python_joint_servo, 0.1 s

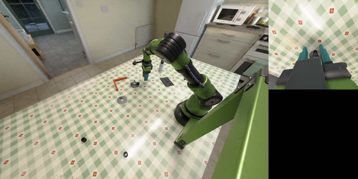R joints -47 46 -68 108 28 73 63, 401 -24 76, -1 -1 -100, -82 57 0, 42. Camera 38 445 547, 50 -47 -73, -69 -73 0
arm.servo_j([-0.819, 0.809, -1.191, 1.879, 0.489, 1.274, 1.107])
arm.gripper.move(0.042)

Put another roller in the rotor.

arm.servo_j([-0.761, 0.722, -1.211, 1.968, 0.446, 1.216, 0.940])
